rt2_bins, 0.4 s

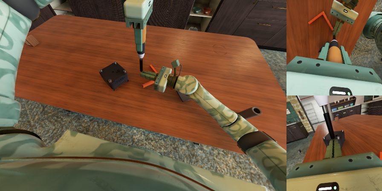R 488 93 134, 17 98 -9, 99 -17 0, 3. L 491 102 281, 0 0 -100, -100 0 0, 34. Base. Head 14 60. Camera 181 16 480, 48 12 -87, 24 -97 0

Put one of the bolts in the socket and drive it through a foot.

0 128 128 128 128 128 128 255 127 128 119 128 128 128 254 128 128 128 128 128
